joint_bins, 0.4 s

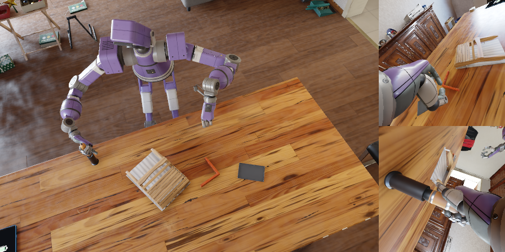R joints 25 55 4 90 113 -40 -145, 560 -400 902, 93 -10 -35, 8 99 -8, 0, tips 66 96 78, 21 32 75, 5 28 62, -11 27 53. L joints 65 70 -22 119 71 -79 22, 484 298 1023, 0 0 -100, -96 26 0, 2, tips 18 -34 106, 18 -60 107, 7 -43 74, -10 -40 66. Torso joints 418. Base. Camera 1367 231 2397, -54 -1 -84, 8 99 -7

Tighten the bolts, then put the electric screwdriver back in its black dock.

128 127 128 128 128 128 127 0 128 128 128 131 168 152 128 171 165 127 168 165 128 128 128 128 128 128 128 7 128 128 128 128 128 128 128 128 128 128 128 128 128 128 128 128
